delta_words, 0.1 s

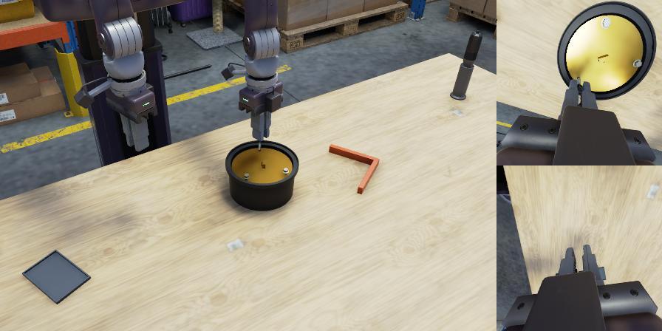R -225 564 800, -1 100 1, 75 1 -67, 16. L 30 631 928, 1 100 -1, -70 0 -72, 9. Base. Camera 1517, 0 62 79, 100 0 0

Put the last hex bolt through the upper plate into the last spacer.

R right 0 tipaway 0 L down 3 ccw 9 close 9 B500500500
